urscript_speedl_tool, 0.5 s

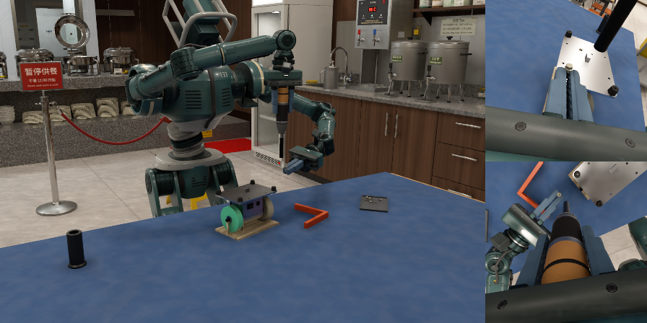R 123 218 1454, 0 100 0, -97 0 -26, 37. L 144 416 1452, -68 24 -69, -72 -10 68, 3. Base. Camera 590, 0 26 97, 100 1 0

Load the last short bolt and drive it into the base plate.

speedl(in_tool([0.000, 0.000, 0.000, 0.00, 0.00, 0.00]), a=5) # right
rq_move(183) # right
speedl(in_tool([-0.009, 0.026, 0.007, -0.01, 0.08, 0.17]), a=5) # left
rq_move(248) # left
set_base([0.000, 0.000, 0.000])
